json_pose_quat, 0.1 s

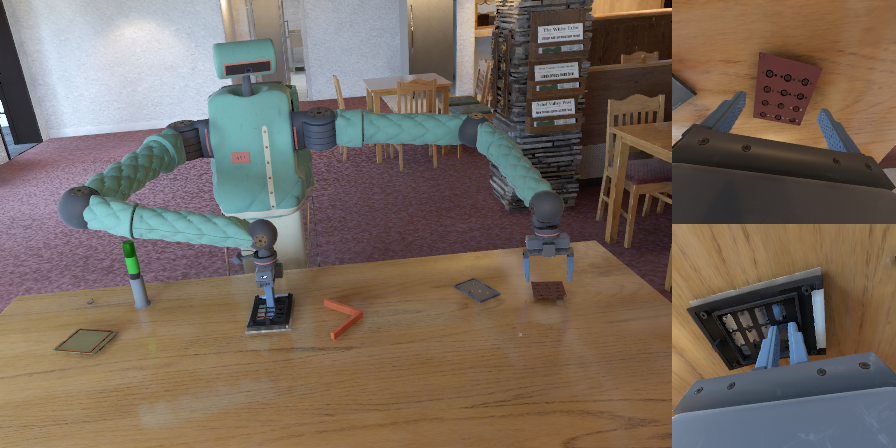R 635 52 33, 0 0 -100, -100 6 0, 14. L 689 847 51, 11 5 -99, 30 95 8, 100. Base. Camera 2022 223 828, -92 2 -38, 6 100 -8
{"right": {"position": [0.635, 0.052, 0.033], "rotation": [0.000, -0.686, 0.728, -0.002], "gripper": 0.014}, "left": {"position": [0.689, 0.847, 0.051], "rotation": [0.050, 0.152, 0.987, 0.035], "gripper": 0.100}, "base": [0.000, 0.000, 0.000]}

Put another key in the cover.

{"right": {"position": [0.635, 0.052, 0.028], "gripper": 0.010}}
